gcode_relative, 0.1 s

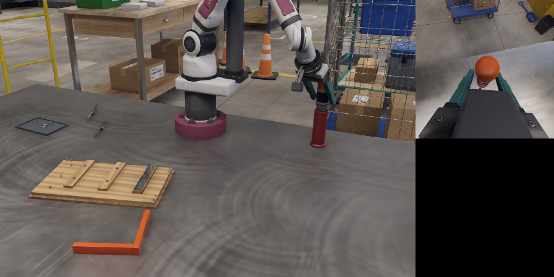R -39 378 911, -58 20 -79, 31 95 1, 50. Camera 1176 582 1318, -82 -39 -41, -42 91 -1

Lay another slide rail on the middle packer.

G91 G1 X1.3 Y-0.5 Z1.9
